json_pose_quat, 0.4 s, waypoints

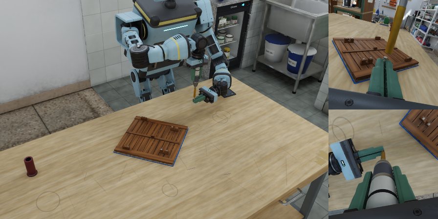R 446 -72 279, 1 0 -100, 2 -100 0, 31. L 450 -63 129, 5 -100 -6, -100 -5 0, 2. Base. Camera 1628 -1096 1143, -67 47 -57, 56 83 3
{"right": {"position": [0.446, -0.072, 0.279], "rotation": [0.000, 1.000, 0.009, 0.006], "gripper": 0.031}, "left": {"position": [0.450, -0.063, 0.129], "rotation": [0.474, 0.528, -0.501, 0.496], "gripper": 0.002}, "base": [0.000, 0.000, 0.000]}

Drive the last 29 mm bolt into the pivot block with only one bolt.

{"right": {"position": [0.450, -0.071, 0.272], "rotation": [-0.001, 1.000, 0.009, 0.007], "gripper": 0.001}, "left": {"gripper": 0.000}}
